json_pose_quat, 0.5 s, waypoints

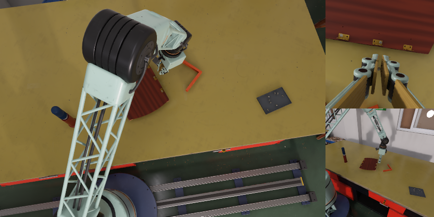R 671 -373 66, 9 16 -98, 92 37 15, 6. Base. Camera 107 -308 1235, 30 -3 -95, -13 -99 -1
{"arm": {"position": [0.671, -0.373, 0.066], "rotation": [0.006, -0.555, -0.826, -0.094], "gripper": 0.006}, "base": [0.000, 0.000, 0.000]}

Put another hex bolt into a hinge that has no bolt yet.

{"arm": {"position": [0.700, -0.296, 0.065], "rotation": [0.001, -0.472, -0.882, -0.009], "gripper": 0.000}}
